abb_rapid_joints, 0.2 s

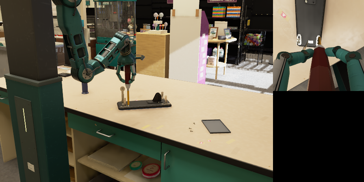R joints 14 3 126 22 -93 152, 420 -44 170, 2 -1 -100, -93 -37 -1, 24, tips 0 -19 151, 21 12 151, -15 9 151. Torso joints 728. Base. Camera -717 -969 543, 76 58 -28, 60 -80 -1
MoveAbsJ [14.0,3.0,125.8,21.6,-93.3,152.1], vmax, fine, tool0;
g_MoveTo 23.6;
Set_thumb [0.0,-19.0,150.9];
Set_index [20.6,11.9,151.0];
Set_middle [-15.1,8.7,150.5];
Set_torso [727.5];
Set_base [0.0,0.0,0.0];

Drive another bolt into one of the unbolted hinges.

MoveAbsJ [14.1,3.1,126.3,21.8,-94.0,152.4], vmax, fine, tool0;
g_MoveTo 8.3;
Set_thumb [2.0,-4.7,144.1];
Set_index [-18.3,1.9,127.2];
Set_middle [12.9,2.7,134.5];
